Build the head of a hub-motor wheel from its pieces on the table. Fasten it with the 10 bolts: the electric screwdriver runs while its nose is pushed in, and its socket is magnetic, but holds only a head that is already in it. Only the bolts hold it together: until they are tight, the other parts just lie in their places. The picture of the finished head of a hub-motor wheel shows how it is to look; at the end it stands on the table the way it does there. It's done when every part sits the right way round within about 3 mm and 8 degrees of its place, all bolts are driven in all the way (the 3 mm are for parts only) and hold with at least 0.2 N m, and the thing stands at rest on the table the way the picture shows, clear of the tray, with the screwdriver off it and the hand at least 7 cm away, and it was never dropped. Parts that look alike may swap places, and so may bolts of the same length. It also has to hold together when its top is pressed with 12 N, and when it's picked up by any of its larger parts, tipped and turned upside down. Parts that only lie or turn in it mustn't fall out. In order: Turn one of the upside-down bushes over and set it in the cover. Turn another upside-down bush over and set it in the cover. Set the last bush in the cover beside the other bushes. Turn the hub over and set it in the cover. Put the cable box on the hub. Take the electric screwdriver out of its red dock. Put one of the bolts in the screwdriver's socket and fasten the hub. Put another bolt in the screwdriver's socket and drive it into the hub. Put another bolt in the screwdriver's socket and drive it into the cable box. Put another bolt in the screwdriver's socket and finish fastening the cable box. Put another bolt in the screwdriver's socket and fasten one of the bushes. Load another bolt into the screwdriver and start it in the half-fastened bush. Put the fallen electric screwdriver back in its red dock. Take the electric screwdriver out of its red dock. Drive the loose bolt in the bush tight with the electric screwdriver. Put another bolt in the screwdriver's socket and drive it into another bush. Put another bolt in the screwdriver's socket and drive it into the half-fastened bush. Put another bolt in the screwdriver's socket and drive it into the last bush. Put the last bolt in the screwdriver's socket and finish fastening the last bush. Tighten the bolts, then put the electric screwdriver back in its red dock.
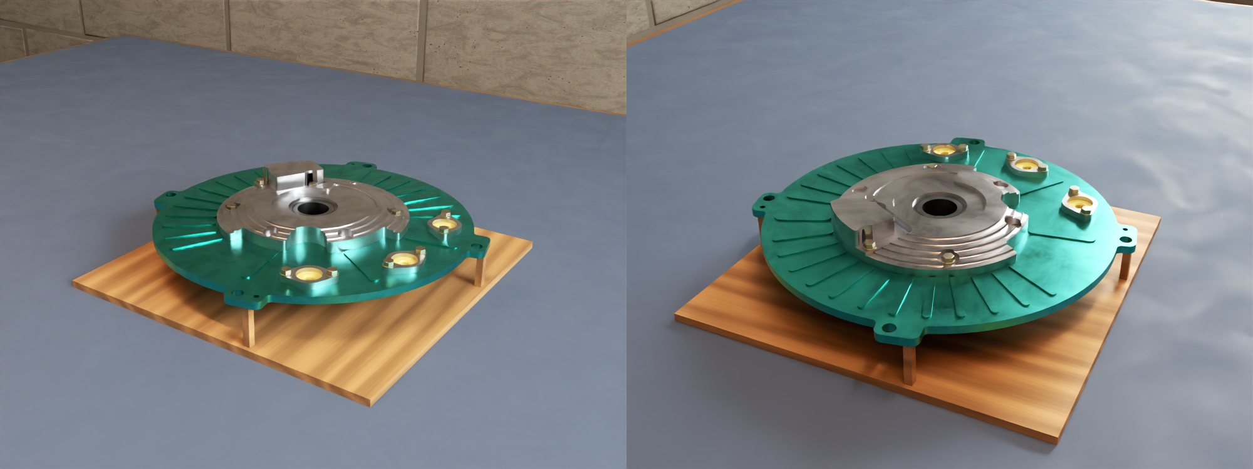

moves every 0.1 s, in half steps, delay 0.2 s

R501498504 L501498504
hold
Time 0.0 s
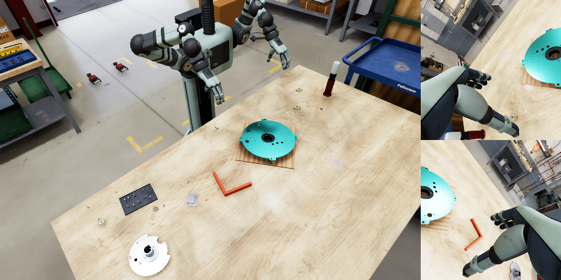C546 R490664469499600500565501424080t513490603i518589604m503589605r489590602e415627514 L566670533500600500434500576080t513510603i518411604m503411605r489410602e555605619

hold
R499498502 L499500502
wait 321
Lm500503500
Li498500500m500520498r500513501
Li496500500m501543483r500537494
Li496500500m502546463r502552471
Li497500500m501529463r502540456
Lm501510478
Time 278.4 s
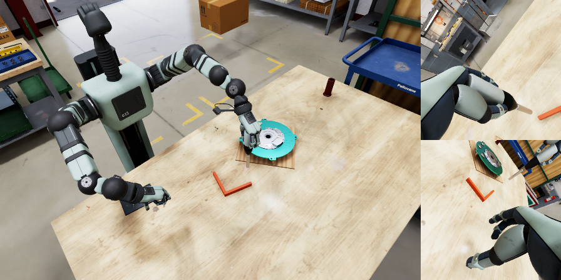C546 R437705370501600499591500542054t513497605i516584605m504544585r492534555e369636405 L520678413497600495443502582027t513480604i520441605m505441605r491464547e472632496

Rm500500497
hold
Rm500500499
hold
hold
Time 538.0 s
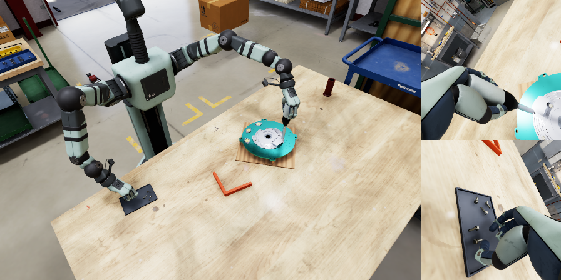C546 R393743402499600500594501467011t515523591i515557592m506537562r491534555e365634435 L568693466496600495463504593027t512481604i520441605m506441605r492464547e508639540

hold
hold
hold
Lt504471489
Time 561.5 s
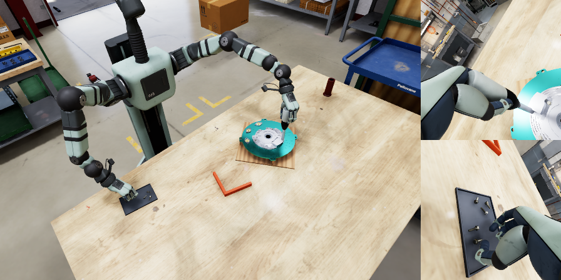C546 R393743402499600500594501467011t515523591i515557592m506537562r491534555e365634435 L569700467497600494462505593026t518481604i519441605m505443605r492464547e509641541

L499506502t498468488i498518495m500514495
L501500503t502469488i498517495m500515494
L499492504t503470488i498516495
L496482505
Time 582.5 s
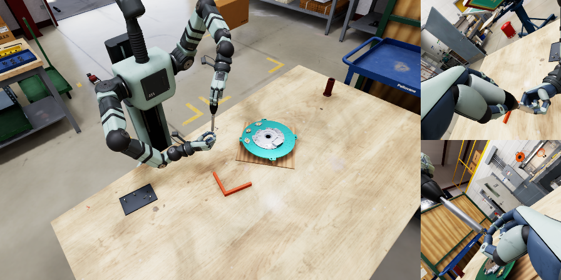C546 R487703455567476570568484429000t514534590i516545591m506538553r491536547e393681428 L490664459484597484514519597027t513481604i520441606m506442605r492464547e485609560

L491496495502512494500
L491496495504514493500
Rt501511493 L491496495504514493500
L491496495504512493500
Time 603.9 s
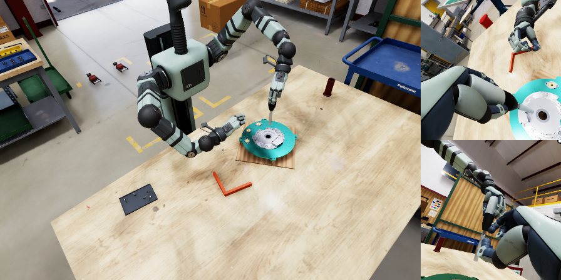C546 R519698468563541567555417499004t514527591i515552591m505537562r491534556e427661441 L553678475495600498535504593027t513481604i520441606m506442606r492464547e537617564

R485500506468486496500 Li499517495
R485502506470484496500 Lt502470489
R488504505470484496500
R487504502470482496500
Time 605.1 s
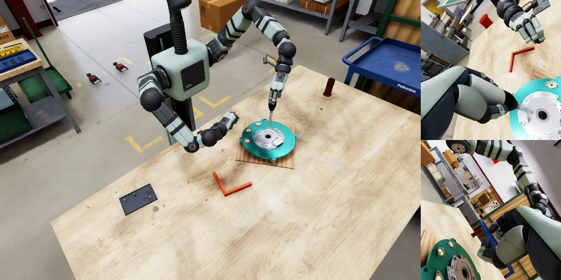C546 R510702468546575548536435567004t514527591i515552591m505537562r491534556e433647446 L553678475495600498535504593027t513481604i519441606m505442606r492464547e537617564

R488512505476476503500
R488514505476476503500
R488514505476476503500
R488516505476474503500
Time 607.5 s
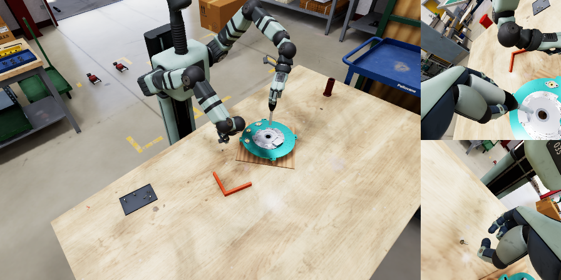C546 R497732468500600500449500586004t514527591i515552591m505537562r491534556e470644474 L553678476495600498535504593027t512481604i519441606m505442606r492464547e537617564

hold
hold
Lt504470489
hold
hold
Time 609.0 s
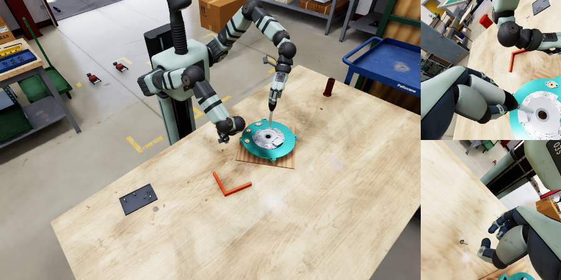C546 R497732468500600500450500586004t514527591i515552591m505537562r491534556e470644474 L553678476495600498535504593027t512481604i520441606m506441605r492464547e537617564

R496522501
R495532503
R497536501500498500500
R497534501
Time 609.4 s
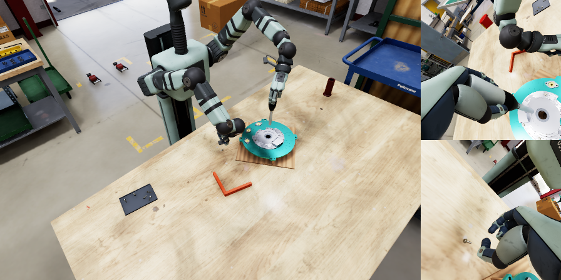C546 R497736468500600500450500586004t514527591i515552591m505537562r491534556e471646474 L553678476495600498535504593027t512481604i520441606m506442605r492464547e537617564

R497526501
R495514503
R495506503
Lt504470489
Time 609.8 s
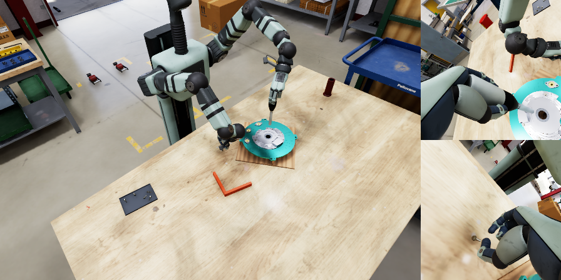C546 R497743468500600500449500586004t514527591i515552591m505537562r491534556e473651474 L553678476495600498535504593027t512481604i520441606m506442605r492464547e537617564

hold
hold
R497498501
hold
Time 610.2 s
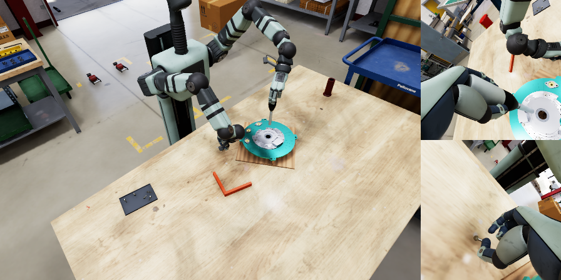C546 R497744468500600500449500586004t514527591i515552591m505537562r491534556e473652474 L553678476495600498535504593027t513481604i520441606m506442605r492464547e537617564

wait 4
R497504501
R498510499499498497500
R498516499
R497518501500496500500
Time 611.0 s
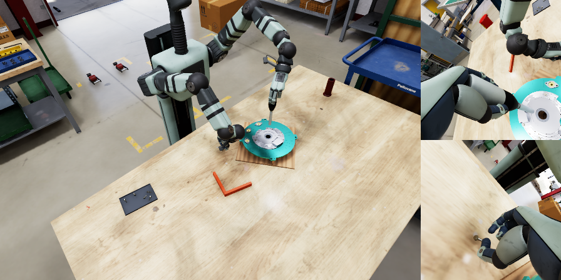C546 R497745468500600500449500586004t514527591i515552591m505537562r491534556e474652474 L553678476495600498535504593027t513481604i520441606m506442605r492464547e537617564

R497516501
R497514501
R497510501 Lt502470489
hold
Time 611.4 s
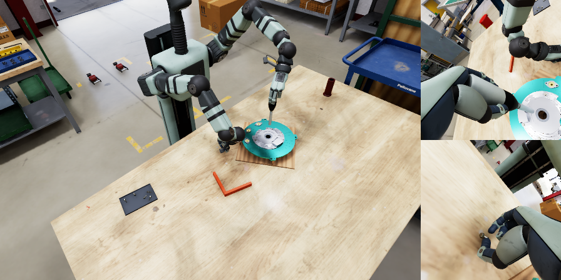C546 R497748468500600500447500585004t514527591i515552591m505537562r491534556e474655474 L553678476495600498535504593027t513481604i520441606m506442605r492464547e537617564

hold
R497500501
hold
hold
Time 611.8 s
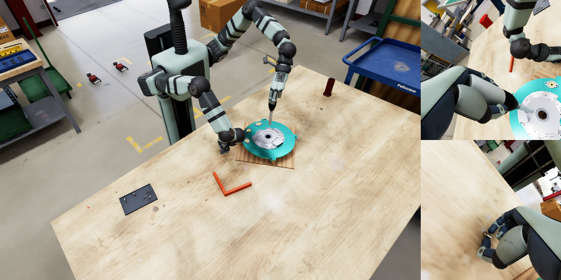C546 R497749468500600499447501585004t514527591i515552591m505537562r491534556e475656474 L553678476495600498535504593027t513481604i520441606m506442605r492464547e537617564

Rt500501500
hold
Rt500503499i500497499r500500499
Rt501505498i501495498m500500497r500500497
Rt501506497i501494497
R496500501t501505498m500500497r500500498
Rt500504498i500497499m500500497r500500498
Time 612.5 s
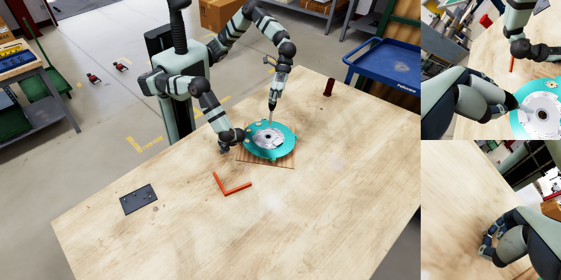C546 R497750468500600499447501585000t515532589i516548590m505537560r491534553e475656474 L553678476495600498535504593027t513481604i520441606m506442605r492464547e537617564

R497502503t500503499r500500498
Rt500502499i500498500m500500497r500500498
Rt500502500i500499501r500500498
Ri500498500m500500498r500500498
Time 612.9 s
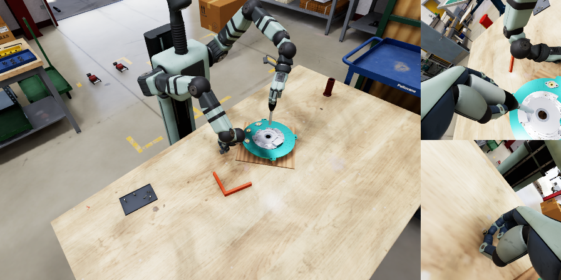C546 R497750468500600499447501585000t515533589i516547589m505537557r491534551e475656474 L553678476495600498535504593027t513481604i520441606m506442605r492464547e537617564

Rt500503499i500497499m500500498r500501498
Rm500501498r500501498
Ri501496498
Rr500501499
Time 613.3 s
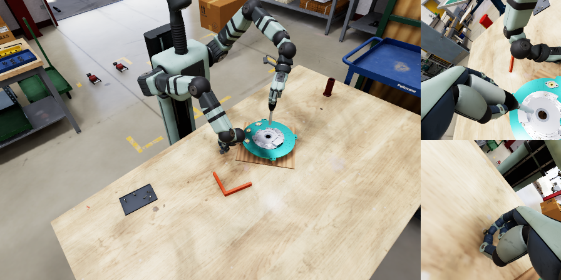C546 R497750468500600499447501585000t515534589i516546590m505537554r491535549e475656474 L553678476495600498535504593027t513481604i520441606m506442605r492464547e537617564

Rt501504499i501495498r500501499
hold
hold
R498502499
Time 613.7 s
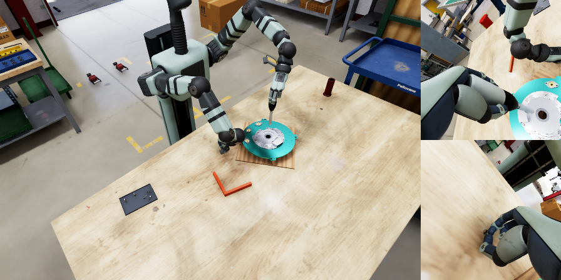C546 R497750468500600499447501585000t515534589i516546590m505538553r491536547e475656474 L553678476495600498535504593027t513481604i520441606m506442605r492464547e537617564

hold
hold
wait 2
Rt501505498
Rt501508496i501492495
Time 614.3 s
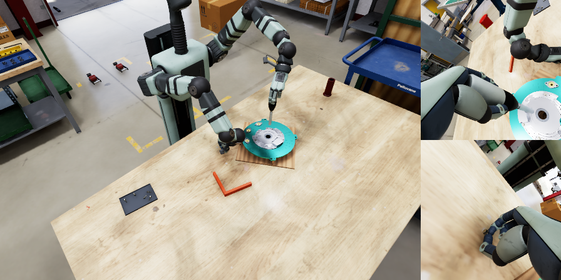C546 R497750468500600499447500585000t515534589i516546591m505538553r491536547e475657474 L553678476495600498535504593027t513481604i520441606m506442605r492464547e537617564

Rt501509496i502491495
Rt501509496
hold
hold
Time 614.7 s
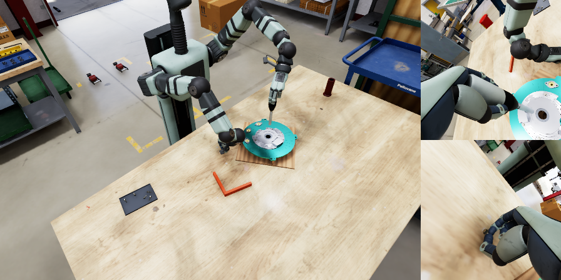C546 R497750468500600499447500585000t515535589i516546590m505538553r491536547e475657474 L553678476495600498535504593027t513481604i520441606m506442605r492464547e537617564

Rt501508496i502491494
hold
hold
hold
hold
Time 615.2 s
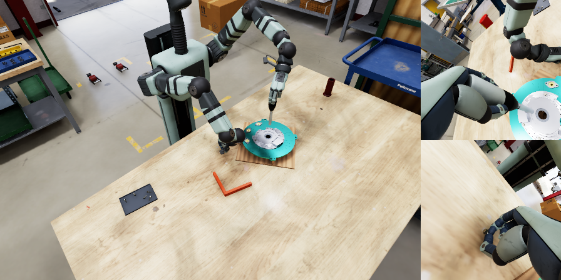C546 R497750468500600499447501585000t515535589i516546590m505538553r491536547e475657474 L553678476495600498535504593027t513481604i520441606m506442605r492464547e537617564

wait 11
Rt501507497i502490494
hold
R496498501 L496494501
R496492501 L495492503
R496482501503504499500e496498494 L491486501
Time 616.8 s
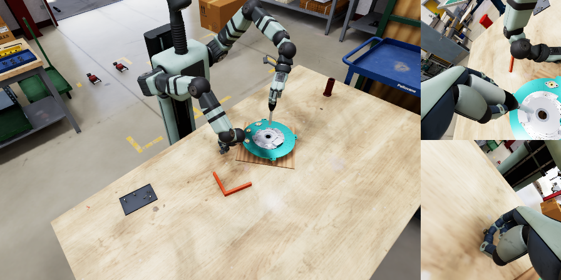C546 R497750468500600499447501585000t515535589i516546590m505538553r491536547e475657474 L553678476495600498535504593027t513481604i520441606m506442605r492464547e537617564

R496470501505506497500 L488478498
R497460497507510498500t501508496 L482472496
R496454494511516497500 L478468497500498500500
R496456494516522497500 L472468495497498501500
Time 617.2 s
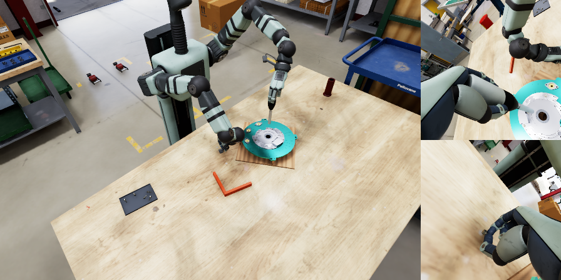C546 R497746468501600501449500586000t515535589i516545591m505538553r491536547e474655473 L552676475494600498535504593027t513481604i520441606m506442605r492464547e536616564

R495462496520526498500 L466472495497498501500
R493470496520528498500 L462474494497498501500
R492476493521528499500 L458476493497498501500
R494478494521528499500e437518442 L456480494496498501500
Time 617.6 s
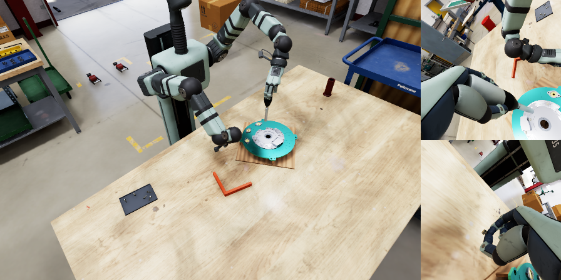C546 R497737467503599512463490592000t515535589i516545591m505538553r491536547e465651464 L547670474494600497534505594027t513481604i520441606m506442605r492464547e533613565

R494480492521528500500 L456484494
R494480492522528503500 L456486494497498501500
R494484492522528503500 L458488493497498501500
R496488492522526503500 L458490493496498501500
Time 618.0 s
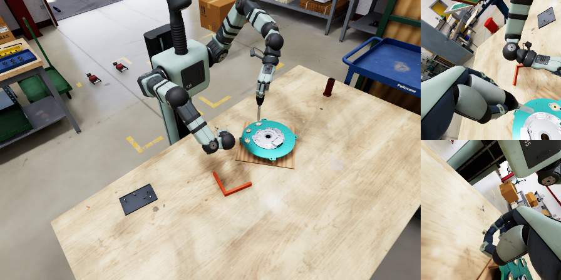C546 R496731465508596528486473595000t515535589i516545591m505538553r491536547e450656450 L537666472493600494533508594027t513481604i520441606m506442605r492464547e528611567

R496488494523526506500 L458490493496498501500t503470489
R493488496523526506500 L457490496497498501500
R493488496523526506500i502491493 L456490498497498501500
R496490494525524508500 L454492498496498501500
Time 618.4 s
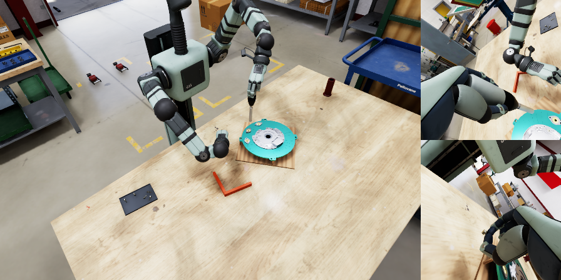C546 R496728464512590543507456590000t515535589i516545591m505538553r491536547e439663444 L527665470492599492531510595027t513481604i520441606m506442605r492464547e525608567

R496490494524524510500 L453490495496498501500
R496490494524524510500 L453490495497498501500
R496490494524524510500i502490493 L455492496497498501500
R494492494523522512500t501507497 L459494497496496501500
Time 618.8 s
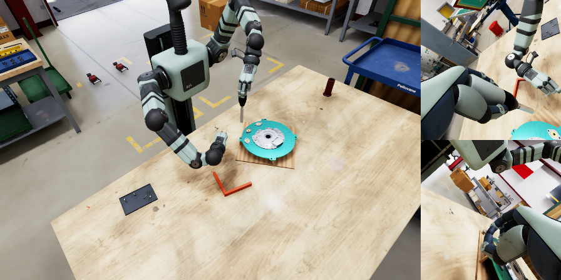C546 R495726462516581556526442577000t515535589i516545591m505538553r491536547e429671440 L517663468492599489529513595027t513481604i520441606m506442605r492464547e520606567

R496492494525522512500 L459492497
R497492495525522512500i502491493 L457492496497498503500
R495492496525520512500t501505498i502492494 L456492494495498503500
R495490496525518514500t501502500i501495496m500500501r500500501 L457494496
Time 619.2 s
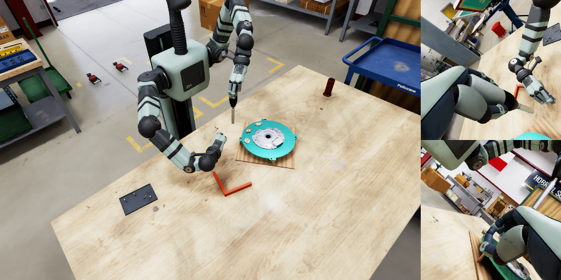C546 R494724461519573566542433562000t515535589i516545591m505538553r491536547e423676439 L509662467492599487528514595027t513481604i520441606m506442605r492464547e517605567

R497490497527518515500t500500501i500497498m500499502r500499502 L459496497497498501500
R497492497526518517500i501497498m500499503r500499503 L465496499497498501500
R497494497526516517500t500501500m500499503 L472494497497498501500
R499494497526516517500t500503499i501496497r500500502 L477494499
